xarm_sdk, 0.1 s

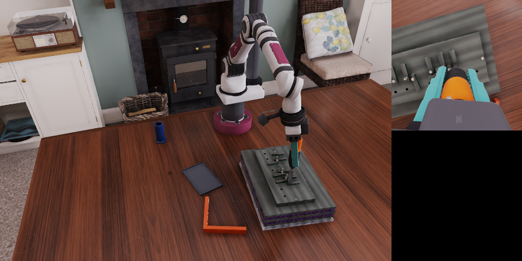R 492 21 957, 8 16 -98, 89 -45 0, 30. Camera 1127 -416 1604, -79 17 -59, 25 97 -5
arm.set_servo_cartesian([492.4, 20.8, 957.3, 179.9, -10.2, 63.0])
arm.set_gripper_position(316)

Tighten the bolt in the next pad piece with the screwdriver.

arm.set_servo_cartesian([492.5, 20.8, 956.8, 179.9, -10.1, 63.0])
arm.set_gripper_position(0)
